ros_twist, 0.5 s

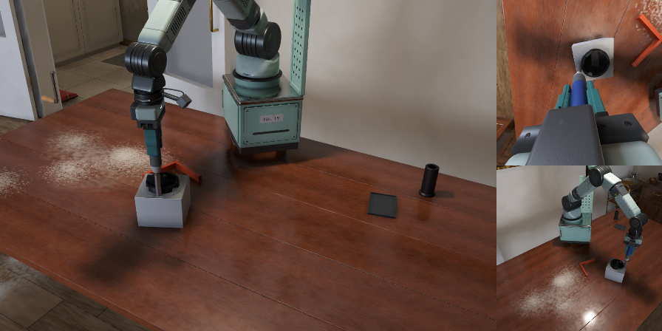R 371 373 241, -1 -1 -100, -30 -96 1, 30. Camera 419 1519 820, -21 -85 -49, -97 24 1

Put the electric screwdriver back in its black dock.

twist: {linear: {x: -0.001, y: 0.000, z: 0.000}, angular: {x: 0.00, y: 0.00, z: 0.00}}
gripper: {position: 0.000}
